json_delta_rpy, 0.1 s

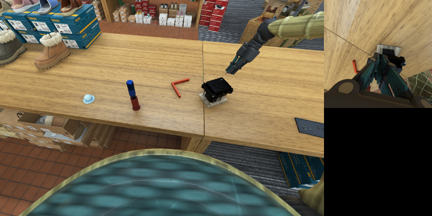R 778 -362 155, -10 37 -92, -97 -26 1, 6. Base. Camera 124 3 655, 59 3 -81, 6 -100 0

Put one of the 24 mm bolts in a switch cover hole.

{"arm": {"position": {"x": 0.1, "y": 0.2, "z": -4.6}, "rotation": {"roll": 0.4, "pitch": -0.1, "yaw": 0.2}}}
